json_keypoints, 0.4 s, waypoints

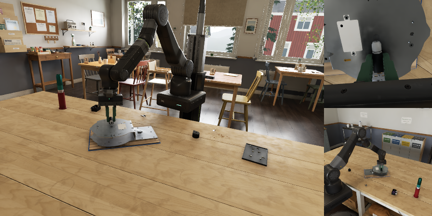R 648 -64 840, 6 6 -100, 77 -64 1, 18. Base. Camera 1258 608 1227, -80 -50 -34, -55 84 5
{"arm": {"points": [640.4, -71.0, 959.5, 633.6, -51.8, 839.7, 662.7, -75.9, 840.2]}, "base": [0.0, 0.0, 0.000]}

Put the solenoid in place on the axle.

{"arm": {"points": [639.7, -71.4, 956.0, 640.7, -57.8, 836.4, 656.1, -70.6, 836.7]}}
